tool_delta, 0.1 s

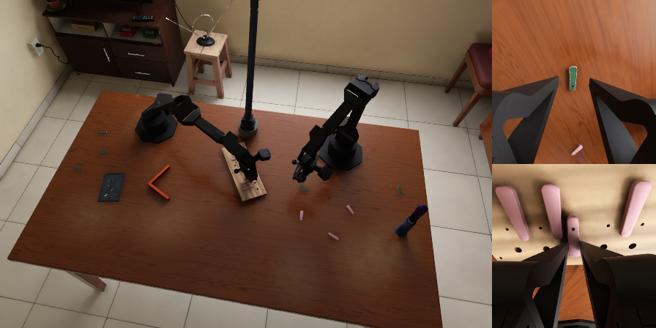R 12 1365 839, 20 98 8, -36 0 93, 12. L 238 1320 798, -1 100 0, 58 1 82, 34. Camera 1395, -1 83 55, 100 1 0

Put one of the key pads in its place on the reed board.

R500499501500500500490 L500500500500500500500
